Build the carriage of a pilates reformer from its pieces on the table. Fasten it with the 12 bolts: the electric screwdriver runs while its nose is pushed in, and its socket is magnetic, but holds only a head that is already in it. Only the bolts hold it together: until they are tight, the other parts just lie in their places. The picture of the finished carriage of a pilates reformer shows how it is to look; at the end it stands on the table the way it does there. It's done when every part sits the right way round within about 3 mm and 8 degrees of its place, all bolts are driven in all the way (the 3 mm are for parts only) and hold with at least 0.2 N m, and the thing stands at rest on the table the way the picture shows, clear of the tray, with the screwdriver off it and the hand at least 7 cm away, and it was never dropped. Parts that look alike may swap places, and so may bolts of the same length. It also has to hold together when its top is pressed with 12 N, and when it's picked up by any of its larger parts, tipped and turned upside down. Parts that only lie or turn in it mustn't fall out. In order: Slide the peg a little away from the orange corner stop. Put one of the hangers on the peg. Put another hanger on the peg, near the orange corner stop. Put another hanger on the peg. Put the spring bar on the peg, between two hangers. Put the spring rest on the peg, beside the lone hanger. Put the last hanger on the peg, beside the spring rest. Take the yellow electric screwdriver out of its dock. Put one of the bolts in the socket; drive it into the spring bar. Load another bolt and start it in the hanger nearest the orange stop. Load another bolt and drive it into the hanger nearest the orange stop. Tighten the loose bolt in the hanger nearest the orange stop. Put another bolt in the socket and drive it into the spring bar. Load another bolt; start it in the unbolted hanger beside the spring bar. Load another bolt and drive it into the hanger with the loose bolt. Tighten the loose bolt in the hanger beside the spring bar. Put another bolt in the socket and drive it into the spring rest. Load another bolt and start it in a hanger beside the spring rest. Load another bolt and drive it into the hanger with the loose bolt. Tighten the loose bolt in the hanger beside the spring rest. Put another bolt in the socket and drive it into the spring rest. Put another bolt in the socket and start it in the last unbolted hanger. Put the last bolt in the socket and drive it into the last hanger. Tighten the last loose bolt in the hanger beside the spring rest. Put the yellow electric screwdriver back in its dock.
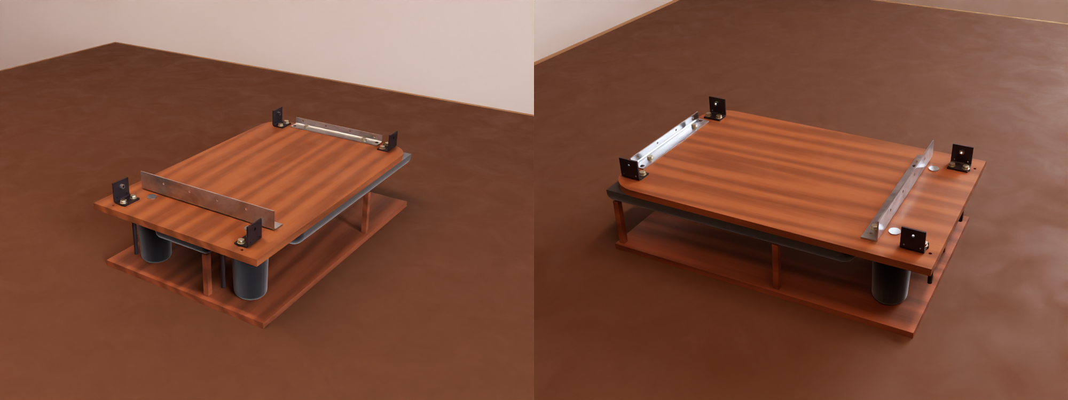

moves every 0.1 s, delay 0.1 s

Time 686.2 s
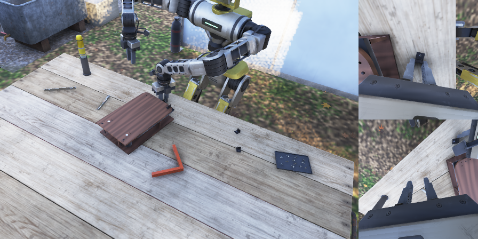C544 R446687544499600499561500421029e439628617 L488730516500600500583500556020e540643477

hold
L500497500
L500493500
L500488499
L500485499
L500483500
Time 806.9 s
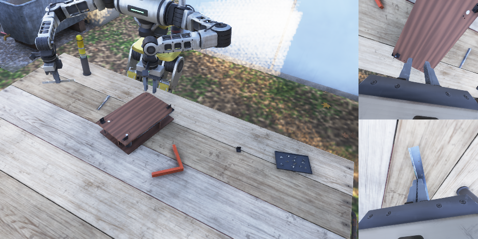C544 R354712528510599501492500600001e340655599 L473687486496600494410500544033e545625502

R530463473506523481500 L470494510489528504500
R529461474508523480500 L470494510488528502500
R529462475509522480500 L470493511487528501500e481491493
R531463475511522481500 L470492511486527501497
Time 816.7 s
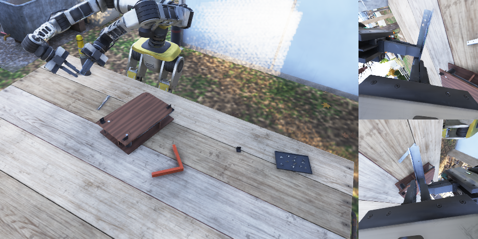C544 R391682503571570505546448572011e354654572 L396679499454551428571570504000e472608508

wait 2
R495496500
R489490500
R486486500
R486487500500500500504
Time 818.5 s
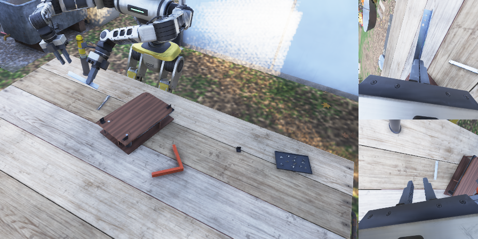C544 R370684529529596501595472488026e339644596 L406684488462571441514568572000e490619496

R486508526505527515500 L509504488515481511500
R486507528504527515500 L509505488515480510500
R487505524502524513500 L510505488515480509500
R489504517501518509500 L510504489515480509500
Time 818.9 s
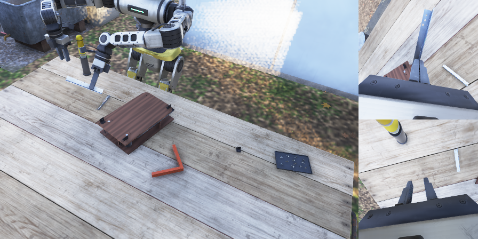C544 R363687541504600499584496447029e336642609 L411686482468580449477546586000e497626494

R494502509500510505500 L511504489514479509500e511506498
R497501503500504502504 L511504489514478508500
L510504489513478508500
L510505490513478507500
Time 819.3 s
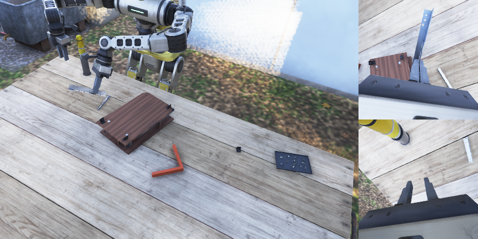C544 R361687544500600499579500439033e336642611 L416688477472586457444522580000e502629493

R501500500500499500497 L510505490513477506500
L510505490513477506500
L510505489512477506500
L510504489511476505500
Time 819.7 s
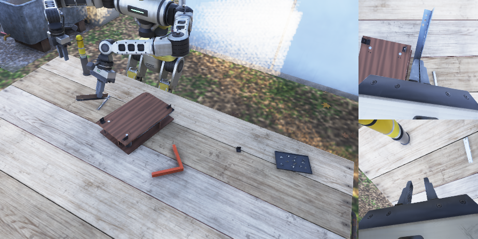C544 R361687544499600499579500439030e336642611 L420690473477591465418502558000e504633492

L510504489511476504500
L510504489511476504500
L510505489511476503500e500502500
L509504489510475502500
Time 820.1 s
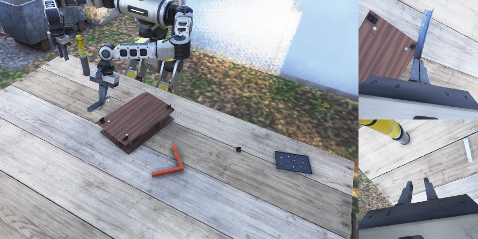C544 R361687544500600499580500439030e336642611 L425692468483595474403489523000e505635492

L509503489509475502500
L511504490509475502500
L512504490509475501500
L512503490509475500500
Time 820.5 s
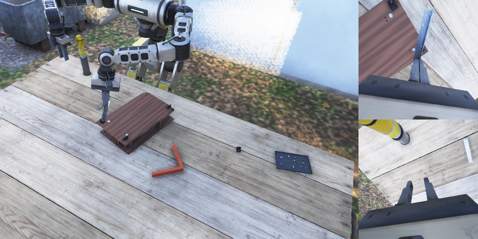C544 R361688544500600499580500439030e336642611 L430694463489598483402486483000e505636492

L511502490509475499500
L511503490508474499500
L510504490507474498500
L510505489507475497500
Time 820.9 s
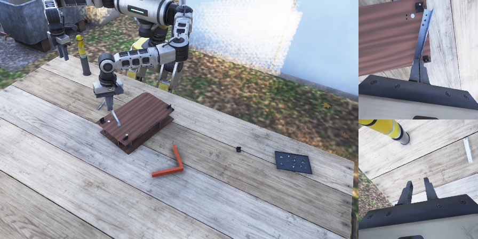C544 R361688544500600499580500439030e336642611 L434695460495599491414491449000e504637492

L508507490506477497500
L508510492505480498500
L505514495503488499500
L502519498
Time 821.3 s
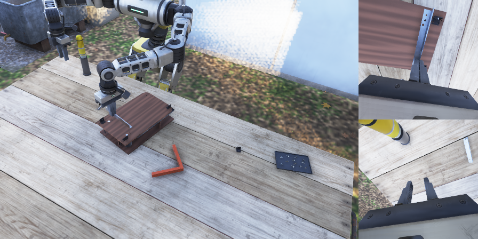C544 R361687544500600499580500439030e336642611 L438700456499600500436500423000e500640493

L500519500
L500515500499500500500
L501508500
L500503500
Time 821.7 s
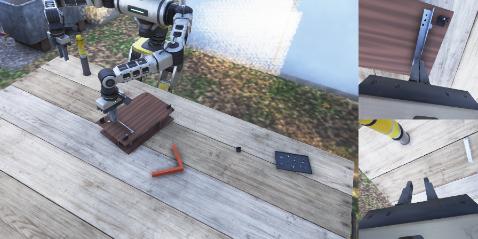C544 R361687544500600499580500439030e336642611 L438707456500600499436499423000e499643493

hold
hold
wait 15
L500502500
L500504501
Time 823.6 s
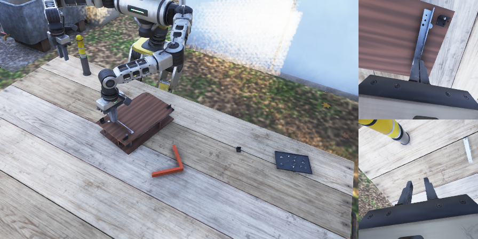C544 R361687544500600499580500439030e336642611 L438707456500600499436499423000e499643493

L500507502501500501500
L499507502
L499506501500499501500
hold
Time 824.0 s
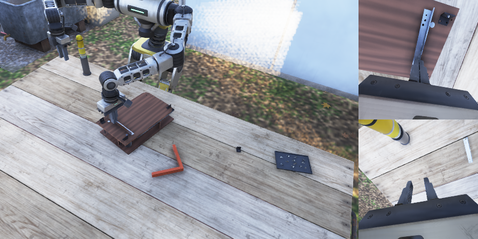C544 R361687544500600499580500439030e336642611 L437710456498600500436499423000e499645493

L500502500
L500502499
L500503499
L500504500
L500504501
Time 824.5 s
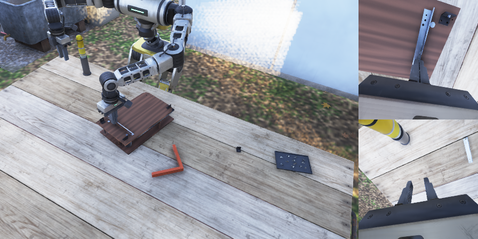C544 R361687544500600499580500439030e336642611 L438710456498600500437499423000e499645493

hold
hold
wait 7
L500503501500500500514
L500503501500500500510
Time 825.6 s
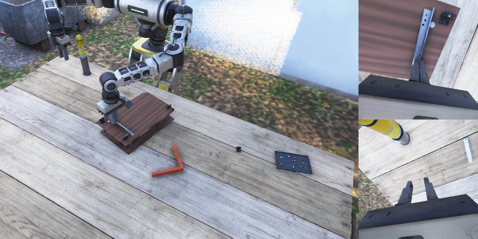C544 R361687544500600499580500439030e336642611 L438711456498600499436498423012e499645493

hold
hold
hold
L499498500
L499496500
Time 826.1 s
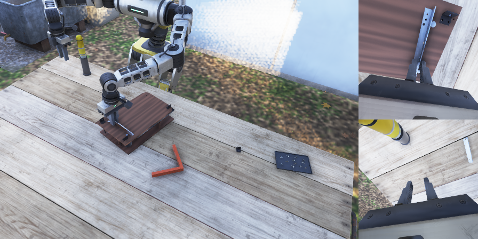C544 R361687544500600499580500439030e336642611 L438711456498600499436498423010e499645493

L500493500
L501490500
L501489499
L500490499
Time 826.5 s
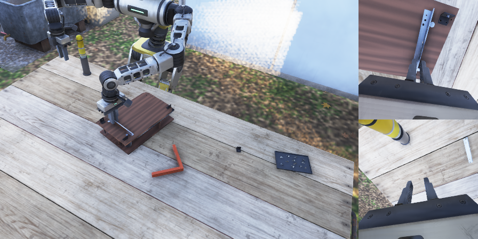C544 R361687544500600499580500439030e336642611 L438708456498600499437498423010e500644493

L500491500
L500493500
hold
L500499499
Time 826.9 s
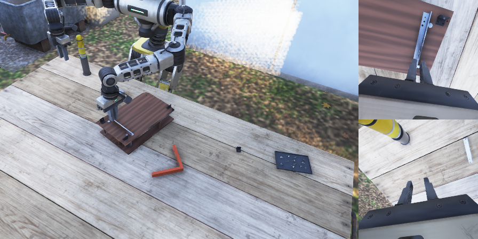C544 R361687544500600499580500439030e336642611 L438704456498600499437498423010e500642493

L500500500
hold
hold
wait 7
L498499505500503500500
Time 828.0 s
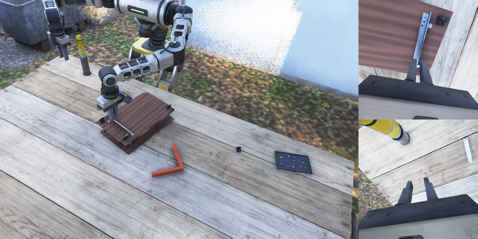C544 R361687544500600499580500439030e336642611 L438704456498600499437498423010e500642493

L495498514500509500500
L491496525500516500500
L488495537500522499500
L487496543500527499500
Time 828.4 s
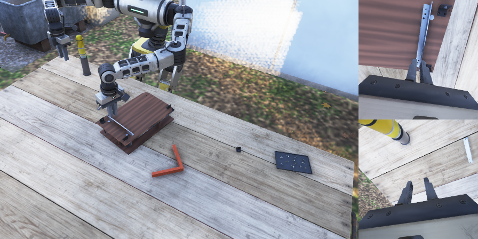C544 R361687544500600499580500439030e336642611 L435703464498600500424498435010e501641493

L487499544500528499500
L488503544500528500513
L488508544500527500500e493500501
L489514543501526499528
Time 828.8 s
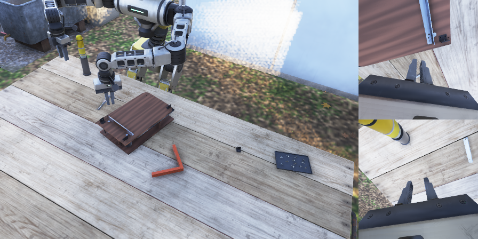C544 R361687544500600499580500439030e336641611 L429703483499600499404499472023e500641493

L488519541501525499500
L488523539500524500518
L488523538500524500500
L490521535500521500508
